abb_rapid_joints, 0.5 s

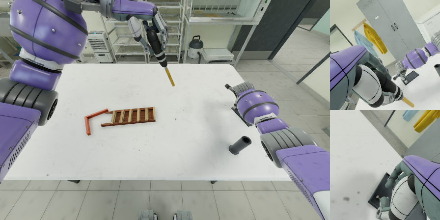R joints 71 29 -25 48 1 -70 70, 626 -460 782, 2 -3 -100, 43 -90 4, 10, tips 17 29 106, 18 65 107, 6 43 74, -10 40 66. L joints 97 28 -34 87 102 -81 -30, 528 23 1173, 3 -42 -91, -11 90 -42, 22, tips 15 -25 125, 24 -62 125, 6 -61 126, -10 -43 56. Torso joints 429. Base. Head 0 50. Camera 164 0 1307, 64 0 -77, 0 -100 0
T_ROB_R: MoveAbsJ [70.5,29.0,-25.0,48.0,1.5,-70.0,69.7], vmax, fine, tool0;
T_ROB_R: g_MoveTo 9.9;
T_ROB_R: Set_thumb [16.9,29.0,106.1];
T_ROB_R: Set_index [17.6,64.6,107.1];
T_ROB_R: Set_middle [6.3,43.1,74.0];
T_ROB_R: Set_ring [-9.8,40.3,65.8];
T_ROB_L: MoveAbsJ [96.6,27.6,-34.4,87.3,101.9,-81.4,-30.1], vmax, fine, tool0;
T_ROB_L: g_MoveTo 22.0;
T_ROB_L: Set_thumb [14.9,-24.6,124.7];
T_ROB_L: Set_index [23.7,-62.2,125.1];
T_ROB_L: Set_middle [5.7,-61.0,125.7];
T_ROB_L: Set_ring [-9.8,-43.1,55.6];
Set_torso [429.5];
Set_base [0.0,0.0,0.0];
Set_head [0.0,50.0];

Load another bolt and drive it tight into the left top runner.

T_ROB_R: MoveAbsJ [66.5,32.2,-24.9,51.4,7.7,-61.8,58.0], vmax, fine, tool0;
T_ROB_R: g_MoveTo 8.6;
T_ROB_R: Set_thumb [17.4,29.4,106.1];
T_ROB_R: Set_index [17.6,63.6,107.1];
T_ROB_R: Set_middle [6.3,43.2,74.7];
T_ROB_R: Set_ring [-9.8,40.3,66.5];
T_ROB_L: MoveAbsJ [89.2,32.2,-33.1,99.7,101.2,-78.1,-26.1], vmax, fine, tool0;
T_ROB_L: g_MoveTo 6.8;
T_ROB_L: Set_thumb [16.5,-47.0,118.6];
T_ROB_L: Set_index [21.4,-52.0,121.3];
T_ROB_L: Set_middle [5.8,-49.0,119.8];
T_ROB_L: Set_ring [-9.8,-43.1,55.7];
